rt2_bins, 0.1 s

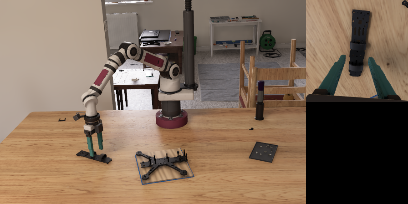R 371 -320 46, 0 0 -100, -91 42 0, 53. Camera 1703 94 830, -92 -10 -38, -9 99 -6

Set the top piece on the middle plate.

0 128 128 122 128 128 128 86
